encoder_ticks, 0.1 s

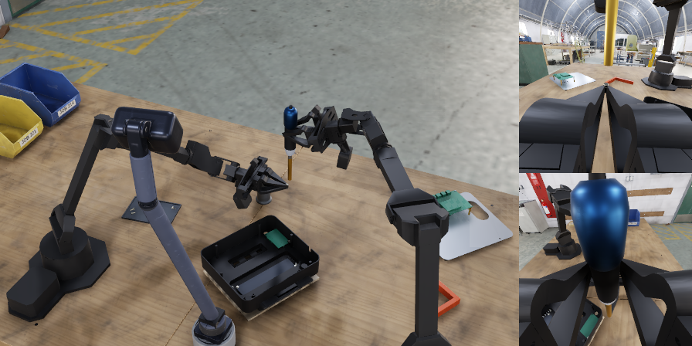R joints 36 18 68 66 63 105, 408 -14 345, -8 94 -33, 100 9 0, 29. L joints 38 29 99 116 58 44, 409 0 165, 3 -100 -4, -100 -3 0, 2. Camera -810 -521 1282, 70 34 -63, 42 -91 -2
2457,2258,2820,2798,2760,3244,29,2480,2383,3178,3368,2713,2551,2

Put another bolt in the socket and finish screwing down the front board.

2457,2258,2820,2798,2760,3244,24,2483,2369,3173,3361,2702,2571,0
